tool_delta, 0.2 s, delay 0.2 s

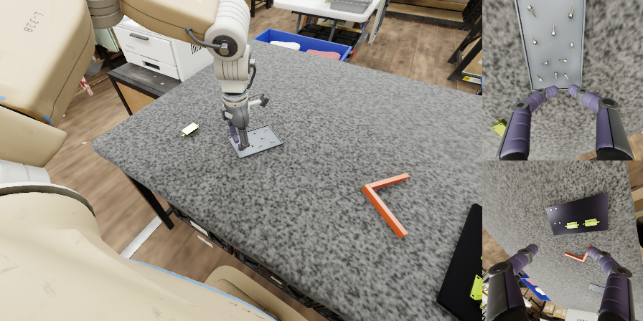R 503 149 24, 18 94 29, -86 29 -42, 80, tips 0 -49 146, 0 48 146. L -9 428 409, 3 100 1, 41 0 -91, 15, tips 0 17 144, 0 -14 144. Base. Head 33 51. Camera 460, 0 78 63, 100 0 0

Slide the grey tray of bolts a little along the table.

R500500500500500500501t500499500i500500500 L501501509500500500507t500502502i500496503 B500500500 E500500
